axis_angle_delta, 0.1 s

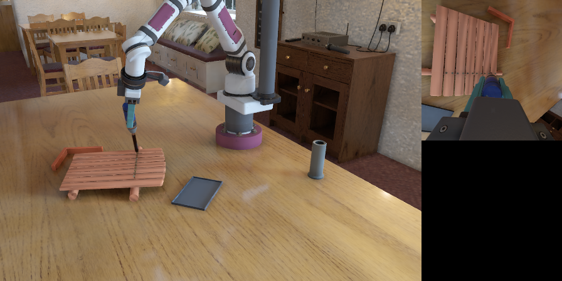R 404 34 172, 3 -44 -90, -32 -86 41, 30. Camera 664 1038 550, -43 -81 -41, -88 47 -1

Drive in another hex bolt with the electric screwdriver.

position: -0.6 -1.2 0.9; rotation: 0.94 -0.34 0.00 5.3; gripper: 2.0
